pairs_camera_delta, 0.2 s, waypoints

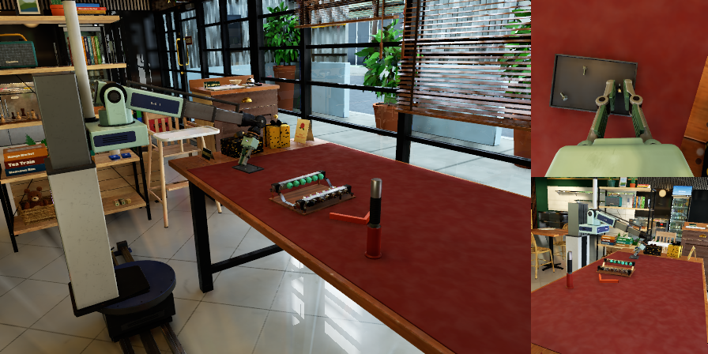R -118 -77 2086, -35 93 -15, -75 -18 64, 13. Base. Camera 593, -4 -95 -31

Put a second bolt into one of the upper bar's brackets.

position x=+0 y=+3 z=+1 | base forward=+0 left=+0 turn_left=+0.0
